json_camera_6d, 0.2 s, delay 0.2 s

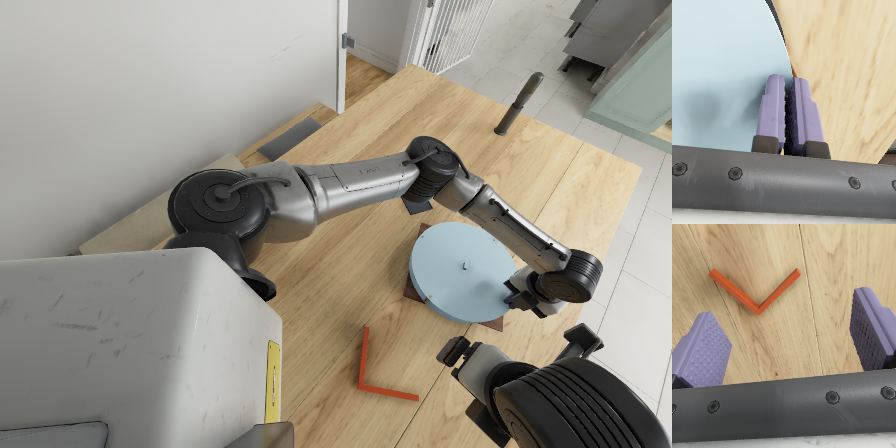R 199 216 353, 12 38 92, 70 62 -35, 94. L 428 181 617, 1 51 86, 57 70 -42, 5. Base. Camera 687, 0 -50 -87
{"right": {"position": [0.199, 0.216, 0.353], "rotation": [0.701, -0.687, 0.190, 0.702, 0.618, -0.353], "gripper": 0.094}, "left": {"position": [0.428, 0.181, 0.617], "rotation": [0.820, -0.498, 0.281, 0.572, 0.704, -0.422], "gripper": 0.005}, "base": [0.000, 0.000, 0.000]}

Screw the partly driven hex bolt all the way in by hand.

{"right": {"position": [0.196, 0.217, 0.352], "rotation": [0.701, -0.686, 0.192, 0.702, 0.619, -0.352], "gripper": 0.094}, "left": {"position": [0.427, 0.183, 0.621], "rotation": [0.940, -0.296, 0.168, 0.340, 0.814, -0.472], "gripper": 0.000}, "base": [0.000, 0.000, 0.000]}
